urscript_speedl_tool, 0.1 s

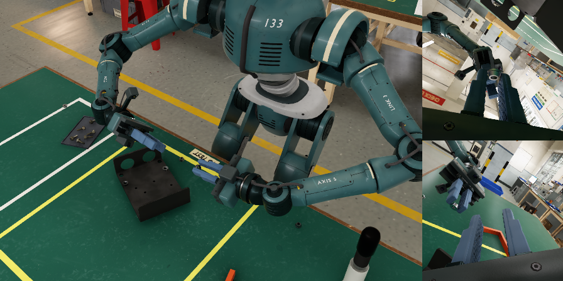R -142 662 748, 73 0 -68, -48 -71 -52, 26. L -35 707 716, -81 12 58, -51 37 -78, 16. Base. Camera 867, -1 65 76, 100 1 0

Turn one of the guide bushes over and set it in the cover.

speedl(in_tool([0.000, 0.000, 0.000, 0.00, 0.00, 0.00]), a=5) # right
rq_move(194) # right
speedl(in_tool([-0.102, 0.034, 0.092, 0.02, -0.92, -0.73]), a=5) # left
rq_move(255) # left
set_base([0.000, 0.000, 0.00])
